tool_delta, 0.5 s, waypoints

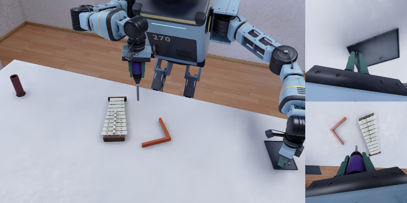R -64 697 952, -1 100 -5, -100 -1 6, 37. L 518 937 687, 0 100 0, 58 0 81, 10. Base. Camera 965, 0 67 75, 100 0 0

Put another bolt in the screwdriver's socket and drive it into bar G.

R500500499500500500464 L508501511
